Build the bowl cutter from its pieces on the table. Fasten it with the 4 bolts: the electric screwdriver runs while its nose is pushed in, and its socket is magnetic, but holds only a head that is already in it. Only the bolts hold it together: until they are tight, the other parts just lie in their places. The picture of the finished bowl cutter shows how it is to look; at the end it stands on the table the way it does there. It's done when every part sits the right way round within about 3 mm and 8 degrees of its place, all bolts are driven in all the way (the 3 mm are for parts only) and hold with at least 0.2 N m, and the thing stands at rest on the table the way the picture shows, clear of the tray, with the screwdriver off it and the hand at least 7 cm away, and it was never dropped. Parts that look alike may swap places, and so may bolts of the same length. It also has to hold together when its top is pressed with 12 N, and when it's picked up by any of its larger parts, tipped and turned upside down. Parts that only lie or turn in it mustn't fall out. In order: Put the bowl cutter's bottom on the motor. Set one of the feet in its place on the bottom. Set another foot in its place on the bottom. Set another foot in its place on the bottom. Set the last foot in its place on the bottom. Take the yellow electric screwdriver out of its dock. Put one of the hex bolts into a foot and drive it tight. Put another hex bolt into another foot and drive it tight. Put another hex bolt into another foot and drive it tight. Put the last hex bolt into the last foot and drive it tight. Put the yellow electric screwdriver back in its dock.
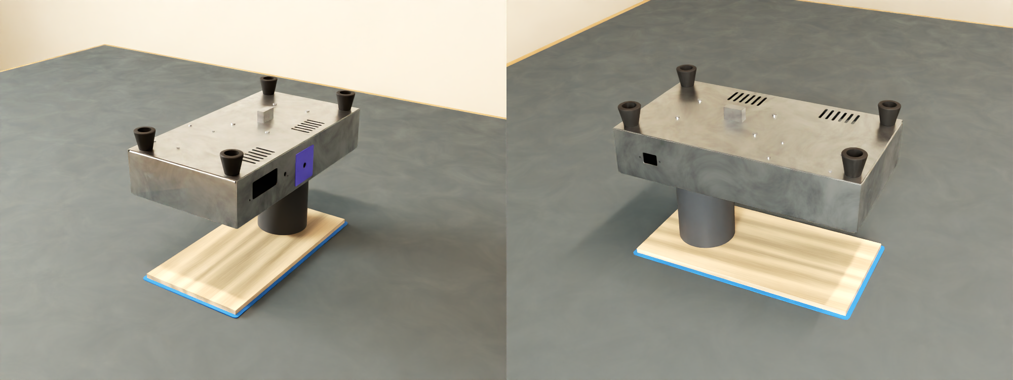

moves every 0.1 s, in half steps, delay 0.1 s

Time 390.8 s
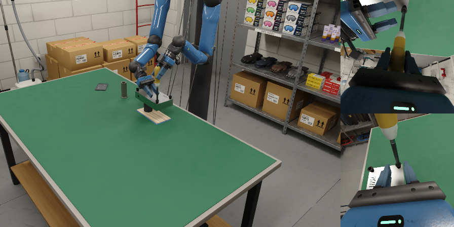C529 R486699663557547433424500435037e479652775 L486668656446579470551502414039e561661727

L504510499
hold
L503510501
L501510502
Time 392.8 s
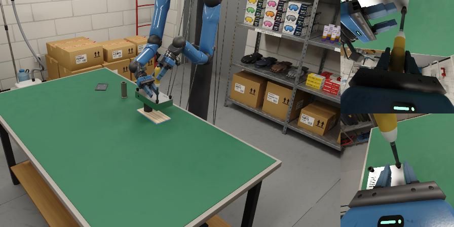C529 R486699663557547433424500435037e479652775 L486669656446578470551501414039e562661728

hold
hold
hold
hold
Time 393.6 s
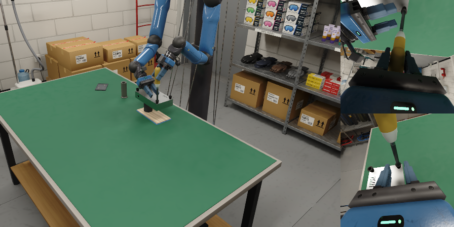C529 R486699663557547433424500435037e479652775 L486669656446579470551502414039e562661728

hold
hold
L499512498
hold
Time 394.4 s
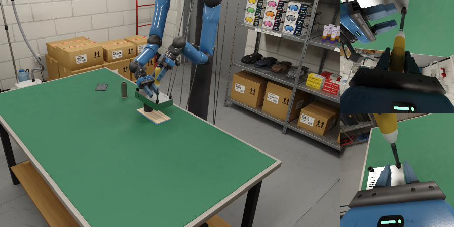C529 R486699663557547433424500435037e479652775 L486669656446578470551502414039e562661729

hold
hold
L500512500
hold
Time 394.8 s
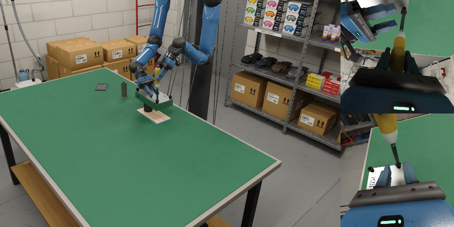C529 R486699663557547433424500435037e479652775 L486670656446579470551502414039e562661729

hold
L499512498
hold
L499514498
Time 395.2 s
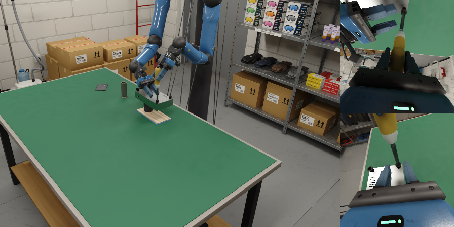C529 R486699663557547433424500435037e479652775 L486670656446578469551501414039e562661729

hold
L500512500
hold
hold
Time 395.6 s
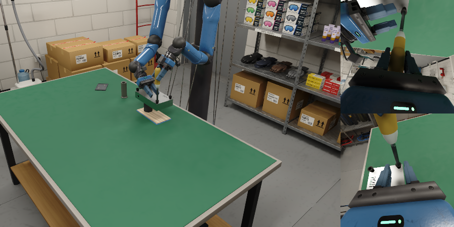C529 R486699663557547433424500435037e479652775 L486670656446578469552502414039e562661729

hold
hold
hold
L499510498
hold
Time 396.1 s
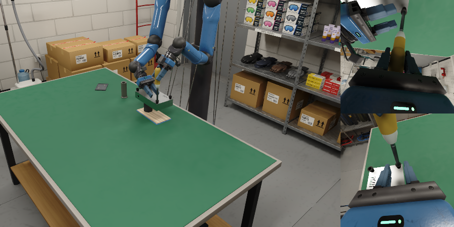C529 R486699663557547433424500435037e479652775 L486670656446578469551501414039e562661729

hold
L500512500
hold
hold
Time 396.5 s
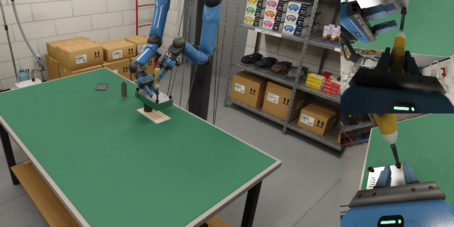C529 R486699663557547433424500435037e479652775 L486670656446578469551502414039e562661729

L499512498
hold
hold
hold
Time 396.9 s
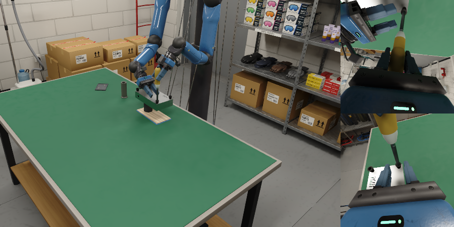C529 R486699663557547433424500435037e479652775 L486670656446578470551502414039e562661729

hold
hold
hold
hold
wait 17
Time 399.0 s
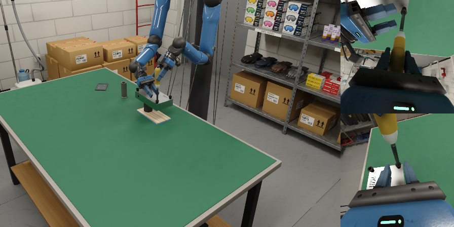C529 R486699663557547433424500435037e479652775 L486670656446578470551502414039e562661729

hold
hold
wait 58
R487498512494500507500 L500504500
R470492527487498516500 L500494500
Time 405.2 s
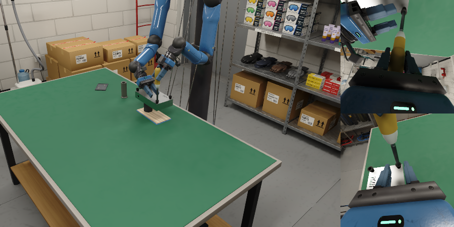C529 R486699663556547432424499435037e479652775 L486670656446578470551502414039e562661729

R448490542480496530500 L498486501499502498500
R430488552474496543500 L498480501500504500500
R421490555474492549500 L501462502500504500500
R415494556477488556500 L501456504498504501500
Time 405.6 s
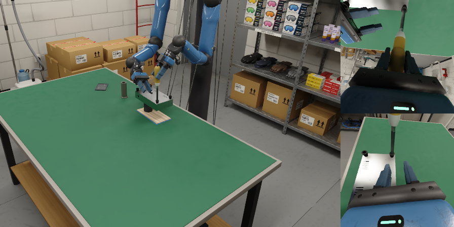C529 R472697672546549426430468436037e480656786 L485666656446579471549502413039e561661727

R418500559481486559500 L501456502500506500500
R423506561484484562473 L501458502500506500500
R429514565489480565500 L494462507500506500500
R435518569492478566500 L485470517500506500500
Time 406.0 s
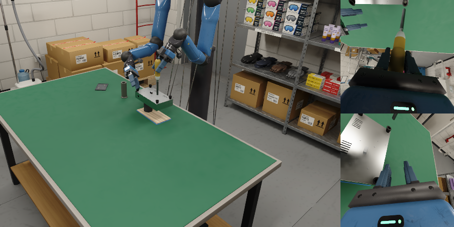C529 R454697686531555423461433437037e482659796 L486657657445579473545501411039e557661722

R438522572496476566500 L478476526500506500500
R441526573502474564500 L476478531500508500500
R445526574506472562500 L477480533500508500500
R450524574507468562500 L477484535501508502500
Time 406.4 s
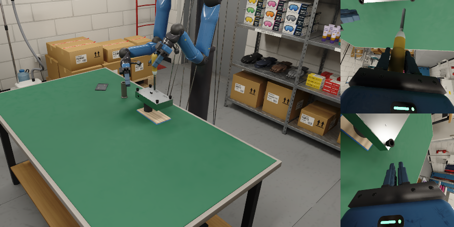C529 R440702702515565425511424436009e485661804 L480652662443579476541501409039e554660720

R454526574511466560500 L475488534501508502500
R454526574515466559500 L475490534500508500500
R452526575518464555500 L475492536500508500500
R452526575522460554500 L475494536500508500500
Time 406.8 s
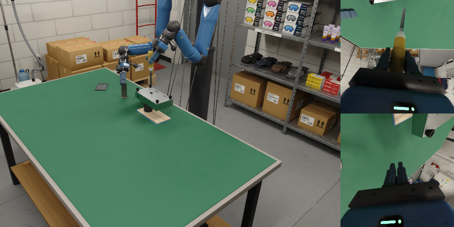C529 R429707718501575433558445440009e489661809 L475649670442579480535502406039e551659720

R453528577525458551500 L473494535500508500500
R451528578527458547500 L472492533500508500500
R450530580530456544500 L473492535500508500500
R447530584532454543500 L475492536501508502500
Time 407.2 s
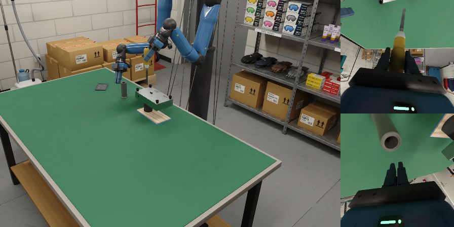C529 R418713735490584447589484458009e490661811 L468648678441579483529501404039e549659720

R446530586535454538500 L475490536501506502500
R446530586536454531500 L474490536500506500500
R446528586536454526500 L473492535500508500500
R448526585536456520500 L474492532500506500500
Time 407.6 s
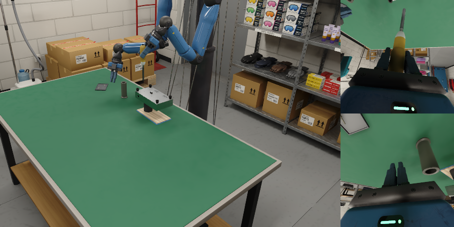C529 R406720754482592464598516493009e489661811 L462647686440579486524502403039e546659721

R452526584536458514500 L478492530500506500500
R452528586534462510500 L481492529
R455530587531466503500 L483492526501504502500
R452530586529468497500 L484492524
